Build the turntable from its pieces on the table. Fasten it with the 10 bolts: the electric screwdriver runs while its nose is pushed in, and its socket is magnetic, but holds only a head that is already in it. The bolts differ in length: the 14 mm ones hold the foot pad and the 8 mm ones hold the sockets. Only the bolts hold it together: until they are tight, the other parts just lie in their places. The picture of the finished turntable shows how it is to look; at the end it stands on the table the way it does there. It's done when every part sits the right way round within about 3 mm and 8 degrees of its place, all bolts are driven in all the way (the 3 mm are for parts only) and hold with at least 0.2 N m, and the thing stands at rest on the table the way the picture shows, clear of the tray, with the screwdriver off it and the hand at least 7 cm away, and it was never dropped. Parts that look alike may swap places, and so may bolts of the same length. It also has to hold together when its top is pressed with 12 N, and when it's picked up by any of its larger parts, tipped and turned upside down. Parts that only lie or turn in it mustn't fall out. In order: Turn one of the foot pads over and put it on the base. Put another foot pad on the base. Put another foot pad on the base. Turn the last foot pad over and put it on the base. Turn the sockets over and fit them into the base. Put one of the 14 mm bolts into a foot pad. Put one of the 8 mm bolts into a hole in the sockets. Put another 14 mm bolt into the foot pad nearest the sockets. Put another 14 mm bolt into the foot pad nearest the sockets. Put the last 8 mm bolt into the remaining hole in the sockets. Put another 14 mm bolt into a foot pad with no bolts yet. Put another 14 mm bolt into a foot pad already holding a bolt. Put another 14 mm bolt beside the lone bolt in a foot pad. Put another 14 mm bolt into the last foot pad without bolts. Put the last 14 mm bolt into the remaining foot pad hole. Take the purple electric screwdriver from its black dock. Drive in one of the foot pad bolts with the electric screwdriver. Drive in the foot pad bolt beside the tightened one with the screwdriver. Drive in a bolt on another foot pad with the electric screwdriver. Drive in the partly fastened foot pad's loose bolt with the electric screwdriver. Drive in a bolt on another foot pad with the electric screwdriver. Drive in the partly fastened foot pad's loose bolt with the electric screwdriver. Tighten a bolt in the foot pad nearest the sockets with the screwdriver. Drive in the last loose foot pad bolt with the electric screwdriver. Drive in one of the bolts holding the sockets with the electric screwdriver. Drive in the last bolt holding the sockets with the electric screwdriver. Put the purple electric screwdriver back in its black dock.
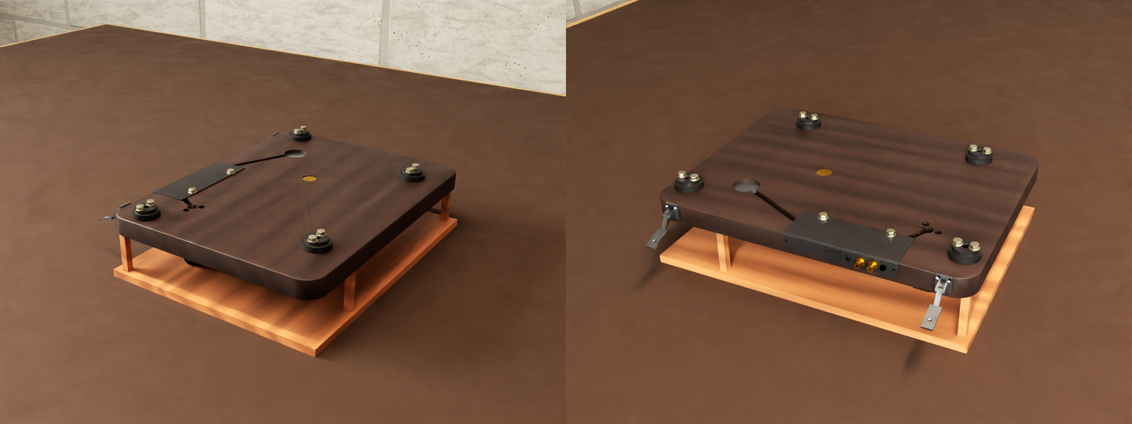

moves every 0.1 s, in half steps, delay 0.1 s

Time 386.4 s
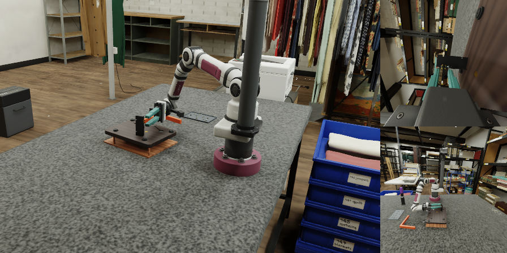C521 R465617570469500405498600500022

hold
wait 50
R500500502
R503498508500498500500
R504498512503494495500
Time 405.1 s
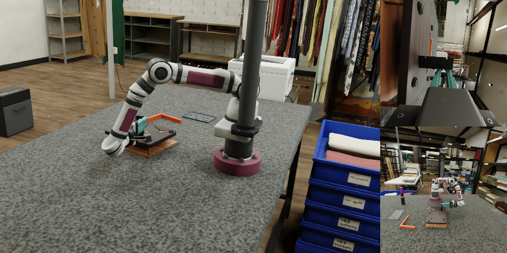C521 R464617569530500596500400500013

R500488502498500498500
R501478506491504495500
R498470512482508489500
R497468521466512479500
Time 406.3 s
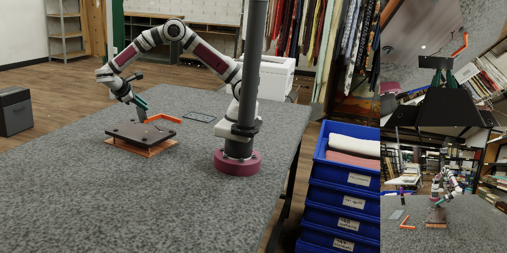C521 R462608587545570556464457582013

R494518552426466504500
R495528556429460511500
R493538560436456520500
R496548563444452527500
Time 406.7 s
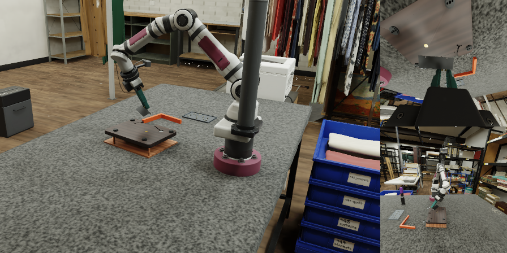C521 R461613598528593523442497581013

R498556563452452532500
R499564557467456532500
R499566545480466528500
R501558528489478520500
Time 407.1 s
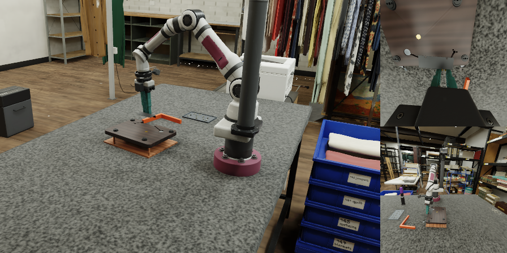C521 R460626610504600502420502560013

R500546512496488511500
R500530502
R502518498
hold
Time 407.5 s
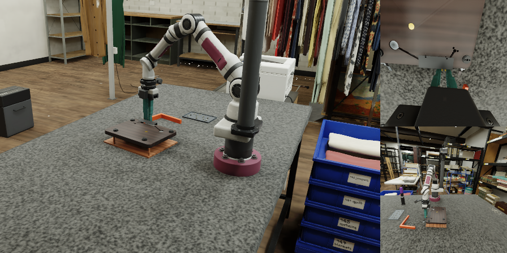C521 R461633612499600500417499556013

hold
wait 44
R500502498498500500500
R499504496
hold
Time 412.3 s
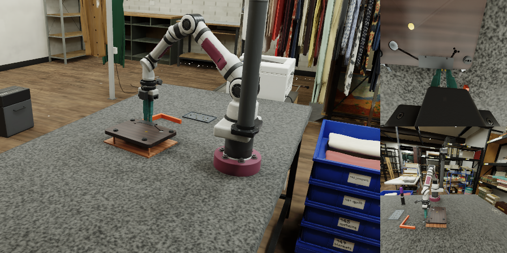C521 R461633611499600499417499556013

R502502498
R500502498
R500504498
hold
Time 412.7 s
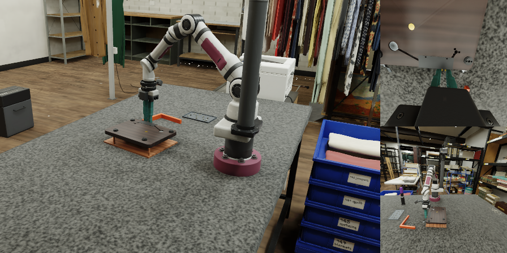C521 R461634611499600499417499556013

hold
hold
R500502498500500500514
R500502498500500500507
hold
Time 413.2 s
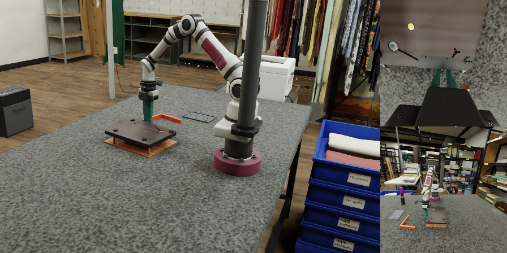C521 R461634611499600500417499556013

hold
hold
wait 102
R500498500
R500496500
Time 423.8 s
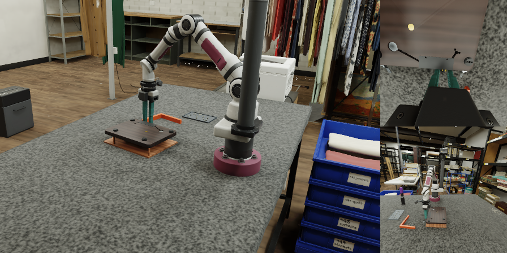C521 R461634611499600499417499556020

R502488500
R502478502
R505470507500502500500
R510466513500506500500
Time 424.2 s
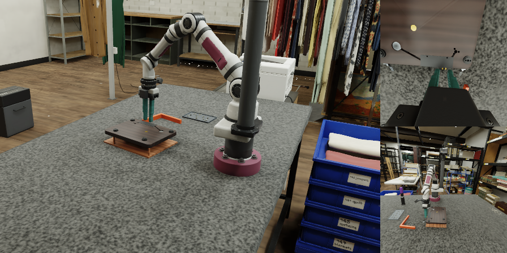C521 R461631611499600500417499556020

R525470526498514498500
R539478542498524498491
R554490558498532498500
R564500569499538496500
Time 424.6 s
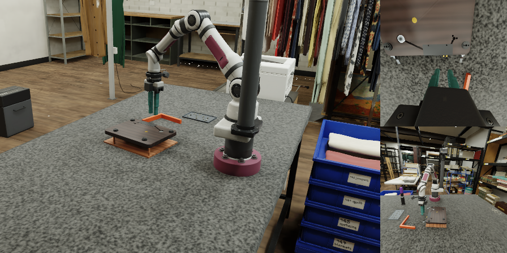C521 R469625620499600498427500568012

R571506574499540496500
R573508573500542498500
R574508571500542498500
R575508573502540498500
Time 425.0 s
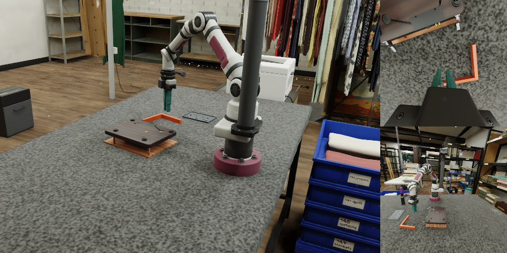C521 R484626635499600497450502587011

R577508573502540498500
R577506573504540497500
R571504565504538499500
R564504555504532499500
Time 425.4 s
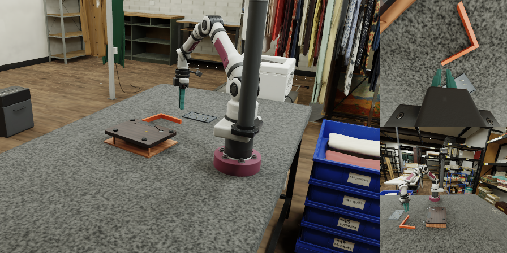C521 R499627649499600498477502597011

R547504539502522500500
R528502526502514498500
R512500514
R505500505502502500500
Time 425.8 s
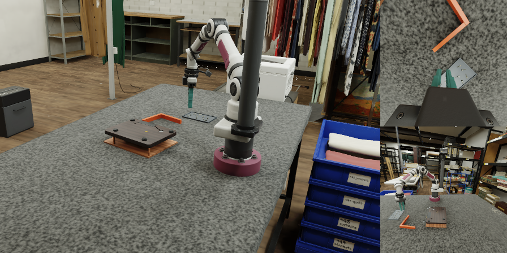C521 R506628655499600499488501599011

hold
hold
hold
hold
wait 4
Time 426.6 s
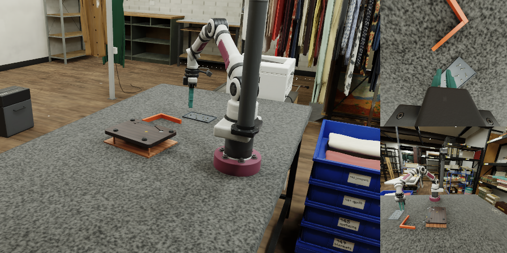C521 R506628655499600500488500599011

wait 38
R500500502
R507504505498492500500
R514508512498482500500
R526514522496466501500
R538518532496452503500
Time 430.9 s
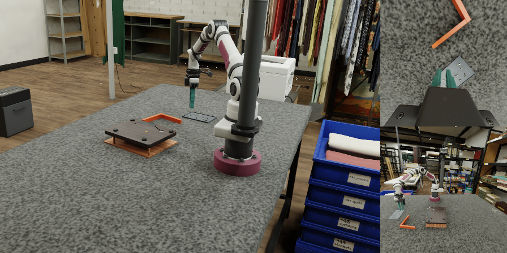C521 R509629658499600498475502597011

R549526541495438505500
R554532544495432507500
R551534540497436509500
R544534533501446508500
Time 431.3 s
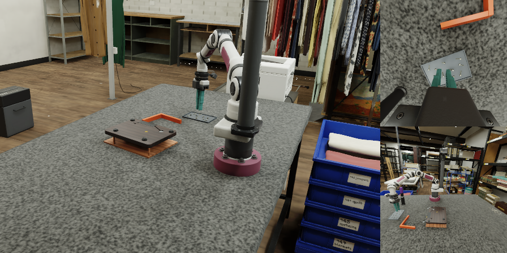C521 R519635665497600493439504579011

R530534525503462506500
R519528517503476504500
R509520509502488502500
R505512503
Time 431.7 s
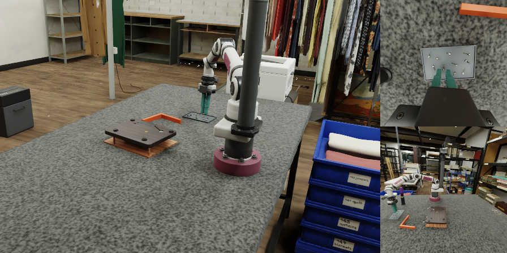C521 R525641670494600492421500561011

R500506500
hold
hold
hold
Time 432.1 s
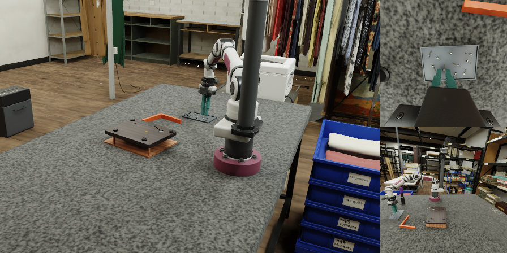C521 R525642670495600493421500561011

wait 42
R500502500
R500506500
R500508500
R500510500
R500510502
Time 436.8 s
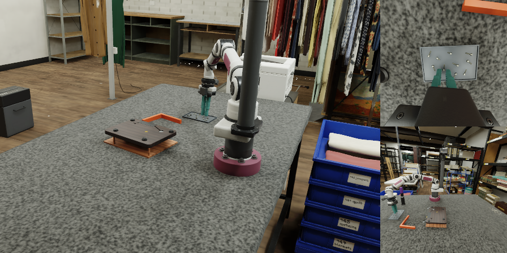C521 R525643670495600493421500561011

R500508502
R500506500
R500502500500500500497
hold
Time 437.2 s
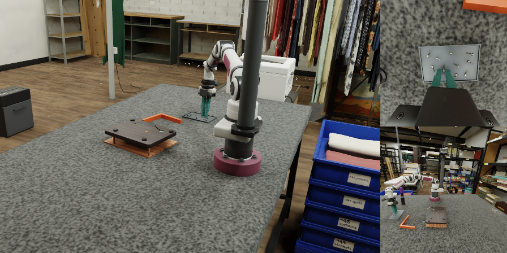C521 R525645670495600493421500561011

hold
R500502498500500500497
hold
hold
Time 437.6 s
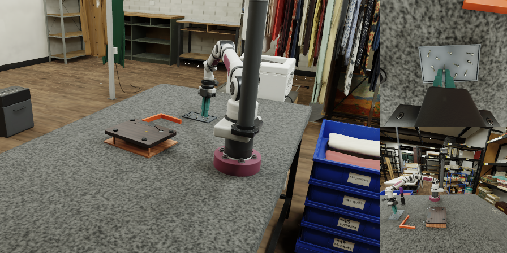C521 R525645670495600493421500561006

R500502500
hold
hold
hold
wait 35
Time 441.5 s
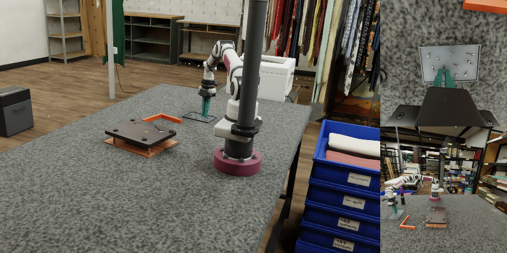C521 R525645670495600493421500561006

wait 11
R500498500
R500490500498502500500
R495478495496506503500
R490470485495514505500
R481464471489528508500
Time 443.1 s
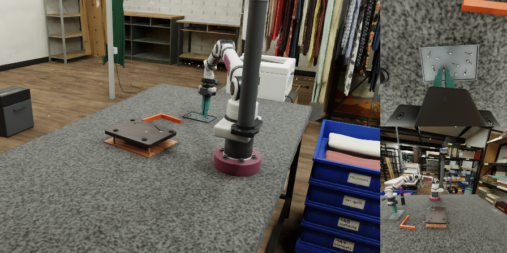C521 R524642669493599491423500564006

R475462455484542511500
R466466441476558514500
R460472427468568515500
R459474422460572515500
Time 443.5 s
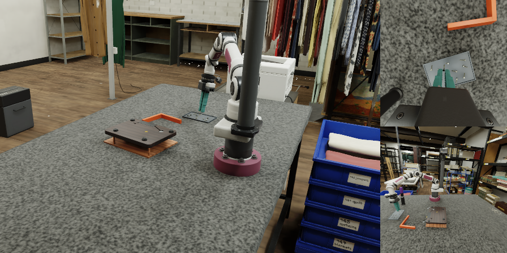C521 R518635659481597483448504586006

R461476421458572513500
R463478423455570509500
R465480423451568508500
R465480423448566506500
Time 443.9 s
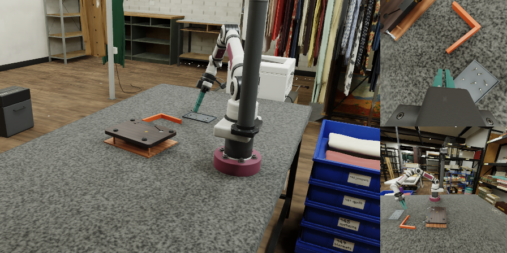C521 R510630643461588471495529596006

R466480425446564505500
R468480428443562501500
R473482431439560500500
R475482431437558500500
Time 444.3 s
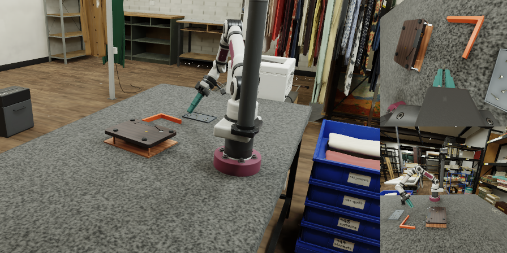C521 R504626630446576464530558576006

R475484431437556498500
R475486433437554496500
R475488435434552494500
R477488435432550493500
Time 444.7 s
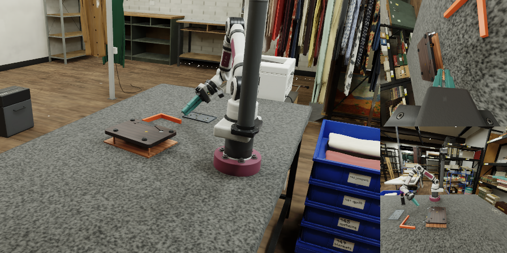C521 R498623614429558460555581519006

R480488436430546493500
R482490438430544493500
R482490440428542491500
R483492442428542491500
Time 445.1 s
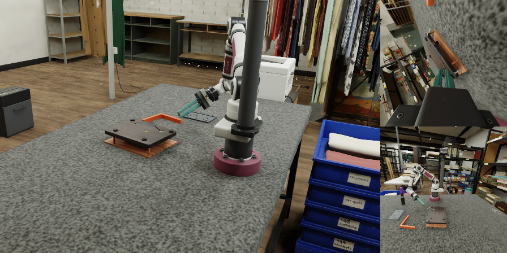C521 R494621602419544461557576467006

R485494444427540489500
R487494443425536490500
R487496445427534489500
R488506451436530490500
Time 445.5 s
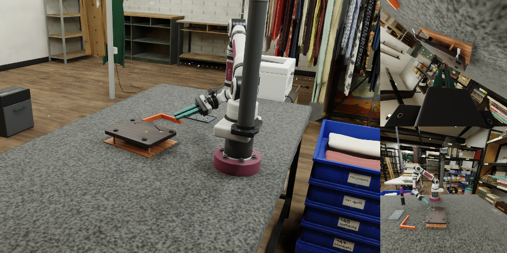C521 R490619589410529468542536416006

R492514461446522491500
R496520472463514494500
R495522485477508496500
R497518494
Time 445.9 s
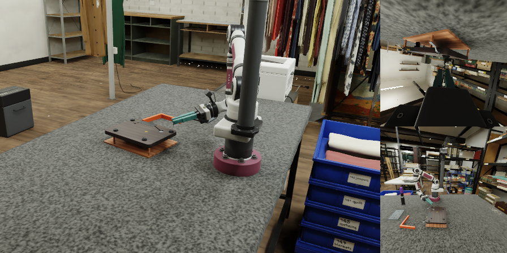C521 R489622582407524472529503404006

R498512498
R500506500
hold
hold
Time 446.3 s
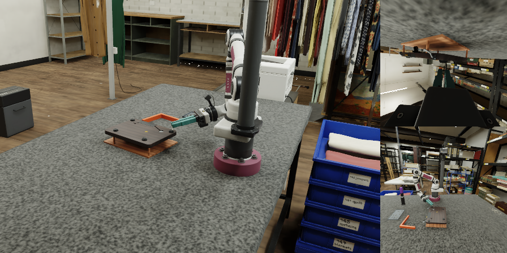C521 R488625581407524472528500404006

hold
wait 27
R500502500
hold
R498504500
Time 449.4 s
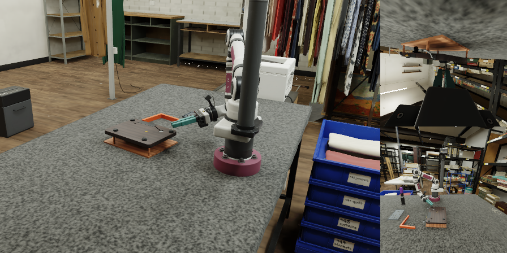C521 R488625581407524472529500404006

R498504500
R500504500
R500506500
R500506500
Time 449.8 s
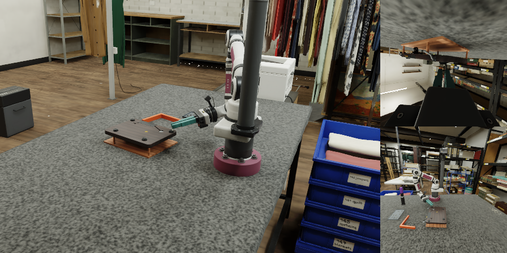C521 R488626581407524472529500404006

R500508500
R500508500
R500508500
R500504500498500500506
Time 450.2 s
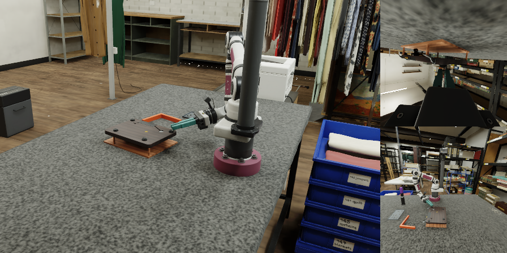C521 R488627581407524472529500404006

R500502500
hold
hold
hold
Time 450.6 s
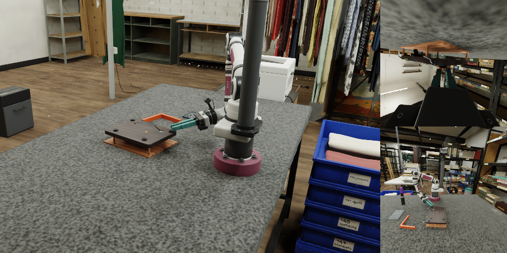C521 R488628581407523472529499404012

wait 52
R500498500
R500494500502500500500
R500484502504498499500
R501476508508496501500
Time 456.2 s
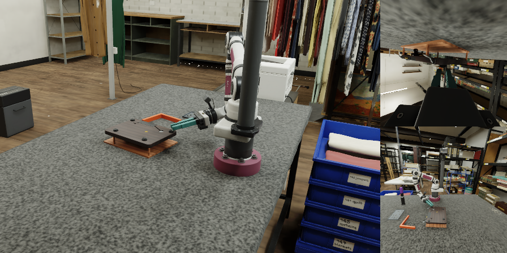C521 R488627581407524472529500404012

R507472521522488498500
R512470535536480496500
R517472552549470492500
R521478566559462488500
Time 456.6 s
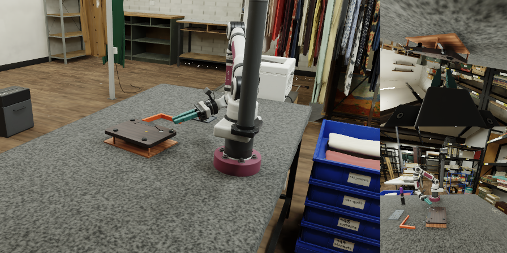C521 R491620588412535467542521412012

R526486573562460484500
R527490577564460482500
R532494584563458476500
R535498590560460472500
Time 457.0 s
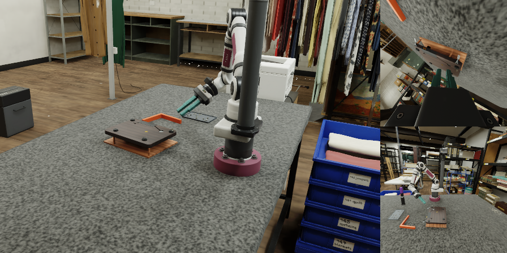C521 R497618604430562464569547445012

R537506593558462470500
R538512595553464467500
R542520597549466466500
R544526598545468466500
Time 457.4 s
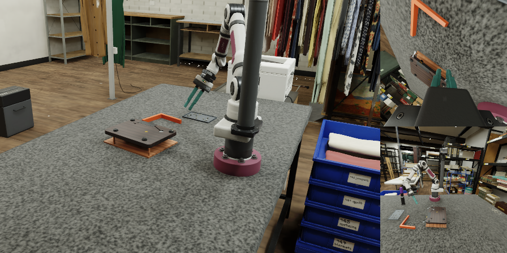C521 R505620624455587477589542485012

R548534596539470467500
R550540593537474466500
R549546587533476468500
R548548583530476471500
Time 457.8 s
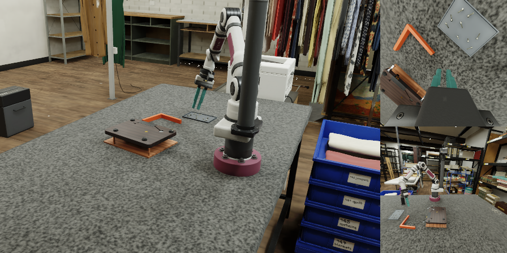C521 R515627644479598494597521512012

R545554576524478474500
R538556563521484476500
R527554544516488483500
R519544527510492488500
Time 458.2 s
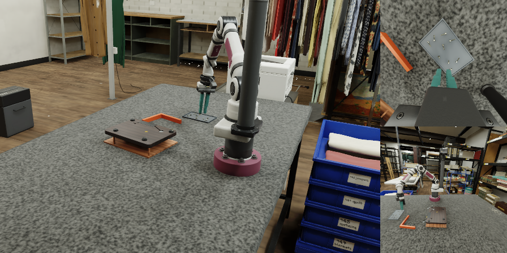C521 R522636656494600506597505525012

R510532513
R504522501
hold
hold
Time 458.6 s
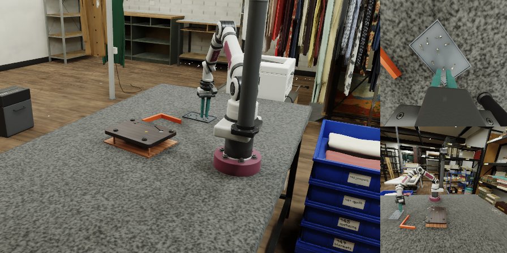C521 R524642659497600508596500528012

hold
hold
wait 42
R498504500
R498506500
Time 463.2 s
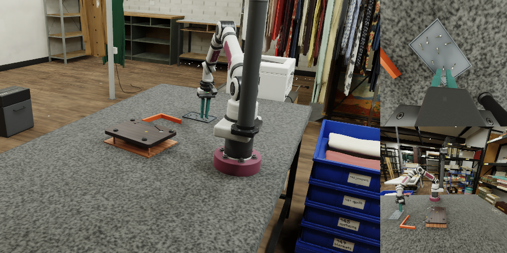C521 R524642659497600508596500528012

R498510500500498500500
R500512500
R500510500
R500508500
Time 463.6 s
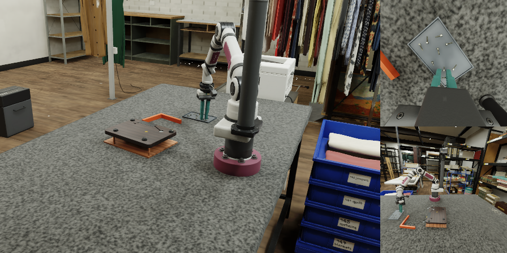C521 R524644659497600508596500529012

hold
R500502500502500500497
R500502500502500500508
hold
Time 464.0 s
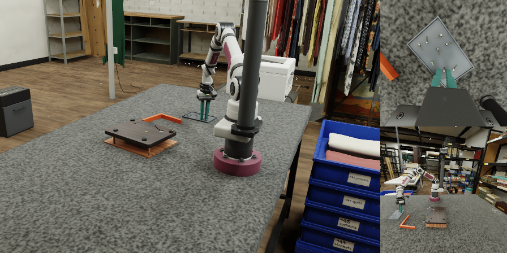C521 R524645659497600509596500529009

R500502500500500500497
R500502500500500500497
hold
hold
